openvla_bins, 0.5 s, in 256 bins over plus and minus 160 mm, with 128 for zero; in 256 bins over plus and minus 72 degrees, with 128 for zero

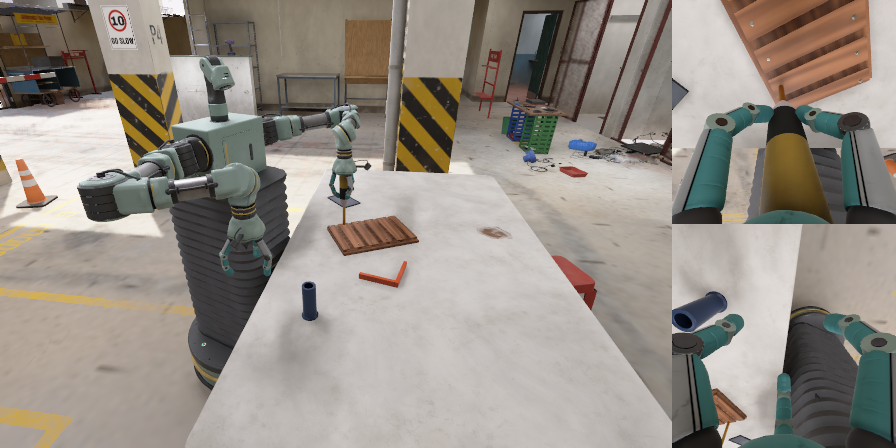R -228 108 939, 0 88 47, -84 -25 47, 96, tips 0 -56 147, 48 28 147, -49 28 147. L 34 -117 1387, 2 91 42, 42 37 -83, 30, tips 0 23 145, 19 -10 145, -21 -13 146. Base. Camera 702, 0 -88 -47

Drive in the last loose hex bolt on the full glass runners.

128 128 128 128 128 128 172 128 128 128 128 128 128 128 128 128 129 134 131 128 128 128 28 128 128 128 128 128 128 128 128 128 128 128 128
